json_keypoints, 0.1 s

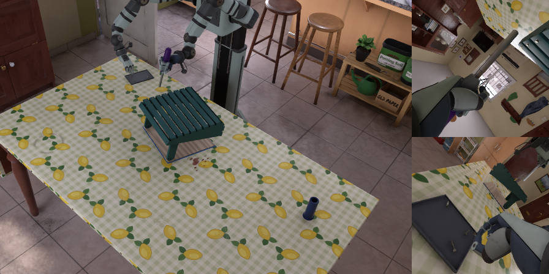R 544 -230 46, -1 7 -100, 22 97 7, 0, tips 15 35 90, 16 45 91, 5 38 53, -8 37 47. L 675 178 328, 81 59 -4, -59 80 -13, 0, tips 29 -52 87, 17 -30 59, 4 -29 58, -8 -26 54. Base. Camera 1823 1338 1449, -58 -44 -69, -65 75 7
{"right": {"points": [545.8, -238.3, 165.8, 541.9, -239.4, 45.4, 546.3, -219.9, 46.8], "thumb": [15.0, 34.9, 89.9], "index": [16.0, 45.0, 91.3], "middle": [5.4, 38.3, 53.2], "ring": [-8.3, 36.6, 46.8]}, "left": {"points": [577.9, 107.6, 333.3, 668.7, 186.4, 326.9, 680.5, 170.5, 329.5], "thumb": [29.4, -52.2, 86.9], "index": [16.7, -29.9, 58.9], "middle": [4.0, -28.9, 58.3], "ring": [-7.7, -26.3, 54.2]}, "base": [0.0, 0.0, 0.000]}

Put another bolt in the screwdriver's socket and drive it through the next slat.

{"right": {"points": [542.7, -244.1, 173.4, 537.8, -239.6, 53.2, 544.8, -220.5, 55.4], "thumb": [16.9, 48.4, 81.1], "index": [18.7, 30.2, 80.1], "middle": [5.4, 38.4, 53.2], "ring": [-8.3, 35.9, 47.5]}, "left": {"points": [556.8, 84.3, 316.2, 654.2, 153.8, 302.5, 664.5, 137.3, 307.2], "thumb": [28.5, -53.9, 86.0], "index": [17.9, -37.9, 47.0], "middle": [4.2, -38.0, 49.4], "ring": [-8.2, -35.4, 42.9]}, "base": [0.1, 0.1, 0.000]}
